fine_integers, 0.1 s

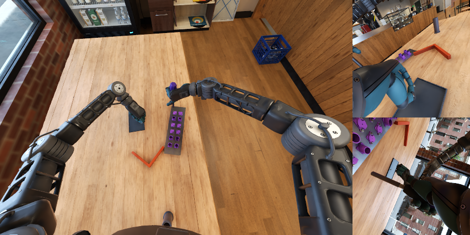R 608 106 195, 59 74 -31, -79 61 -5, 0, tips 66 95 79, 21 30 72, 5 27 64, -12 29 62. L 470 262 33, -21 1 -98, 34 94 -7, 0, tips 17 -40 106, 20 -52 108, 7 -45 65, -10 -42 58. Base. Head 7 66. Camera 219 7 710, 41 5 -91, 12 -99 0
60774,10586,19530,-8807,17127,5751,0,6633,9500,7875,2105,3014,7247,493,2743,6424,-1175,2879,6244,47047,26235,3278,-5197,-28884,452,0,1744,-3950,10625,1962,-5203,10826,675,-4459,6537,-991,-4208,5816,0,0,0,1225,11442

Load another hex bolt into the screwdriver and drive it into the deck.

60795,10564,19578,-8828,17169,5734,0,6442,9567,7944,2124,3003,6718,490,3008,6045,-1174,3196,5681,46981,26500,3742,-2409,-28365,719,0,1837,-4549,10327,2025,-4712,10528,676,-4481,6344,-991,-4285,5626,4,-9,0,1218,11443
